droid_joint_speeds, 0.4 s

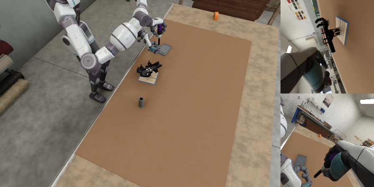R joints 74 33 -50 111 62 -65 0, 693 40 1098, 19 17 -97, 46 85 25, 25, tips 21 37 152, 33 82 154, 9 83 154. L joints 67 46 -84 117 -27 -51 13, 708 76 914, 91 28 -32, -31 95 -5, 2, tips 24 -42 133, 27 -75 135, 9 -55 93. Torso joints 510. Base. Camera 1094 -1167 2033, -25 54 -80, 91 42 0

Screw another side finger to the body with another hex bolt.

[-0.07, 0.22, 0.01, 0.06, 0.03, -0.14, 0.06, 0.92, 0.000, 0.000, 0.000, 0.000, 0.000, 0.000, 0.000, 0.000, 0.000, 0.26, 0.17, 0.02, 0.00, 1.32, 0.07, 0.02, 0.98, 0.000, 0.000, 0.000, 0.000, 0.000, 0.000, 0.000, 0.000, 0.000, 0.002, 0.000, 0.000, 0.000]
